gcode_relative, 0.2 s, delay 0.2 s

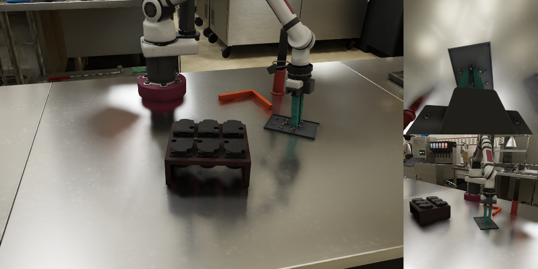R 337 353 17, 8 5 -100, 61 -79 0, 10. Camera 1201 -133 531, -84 19 -51, 22 98 1

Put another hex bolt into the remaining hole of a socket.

G91 G1 X0.1 Y0.0 Z-0.4
